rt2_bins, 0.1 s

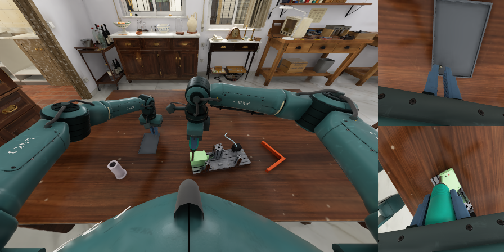R 407 -20 207, 0 2 -100, 100 -9 0, 36. L 600 198 43, 0 0 -100, 14 99 0, 12. Base. Head 0 45. Camera 111 0 585, 71 0 -71, 0 -100 0

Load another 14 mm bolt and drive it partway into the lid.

0 128 128 126 128 128 128 254 128 128 128 128 128 128 228 128 128 128 128 128
